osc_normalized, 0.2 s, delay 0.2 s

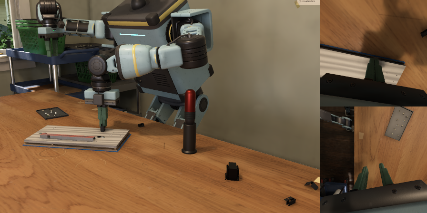R 400 -300 234, 0 1 -100, 94 34 0, 30. L 510 222 37, 2 0 -100, -56 83 -1, 0. Base. Camera 1190 1173 409, -69 -68 -26, -70 71 0

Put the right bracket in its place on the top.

[0.000, 0.000, 0.000, 0.000, 0.000, 0.000, 0.45, 0.000, 0.000, 0.000, 0.000, 0.000, 0.000, 0.73, 0.000, 0.000, 0.000]
